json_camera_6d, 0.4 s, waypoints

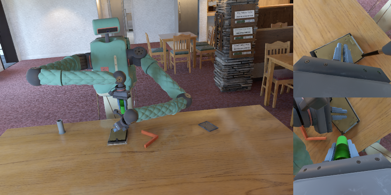R -154 68 1557, 8 92 38, -89 -10 45, 35. L -199 208 1553, -51 47 72, 65 -34 68, 8. Base. Camera 828, -8 -92 -38
{"right": {"position": [-0.154, 0.068, 1.557], "rotation": [-0.452, 0.372, -0.810, -0.888, -0.104, 0.448], "gripper": 0.035}, "left": {"position": [-0.199, 0.208, 1.553], "rotation": [-0.562, -0.816, 0.133, 0.650, -0.337, 0.681], "gripper": 0.008}, "base": [0.000, 0.000, 0.000]}

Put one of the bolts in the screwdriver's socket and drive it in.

{"right": {"position": [-0.156, 0.068, 1.557], "rotation": [-0.452, 0.371, -0.811, -0.888, -0.102, 0.448], "gripper": 0.000}, "left": {"position": [-0.199, 0.209, 1.552], "rotation": [-0.564, -0.816, 0.124, 0.640, -0.337, 0.690], "gripper": 0.009}, "base": [0.000, 0.000, 0.000]}
